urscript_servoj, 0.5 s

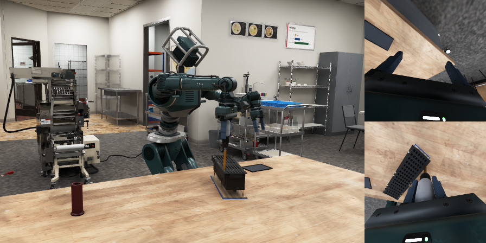R joints 106 52 -109 58 101 -90 4, 548 -462 262, 0 0 -100, 0 -100 0, 35. L joints 48 57 -46 119 62 -96 49, 445 270 183, 26 0 -97, 0 100 0, 110. Torso joints 401. Base. Camera 1100 -1676 502, -53 84 -14, 84 54 2
servoj([1.8502, 0.9141, -1.8984, 1.0125, 1.7679, -1.5737, 0.0707]) # right
rq_move(175) # right
servoj([0.8399, 0.9988, -0.7993, 2.0742, 1.0907, -1.6826, 0.8487]) # left
rq_move(1) # left
set_torso([0.401])
set_base([0.000, 0.000, 0.0000])

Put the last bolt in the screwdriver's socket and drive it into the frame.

servoj([1.8393, 0.9146, -1.8965, 1.0115, 1.7666, -1.5642, 0.0693]) # right
rq_move(255) # right
servoj([0.8409, 0.9969, -0.8001, 2.0724, 1.0908, -1.6832, 0.8459]) # left
set_base([0.000, 0.000, -0.0005])
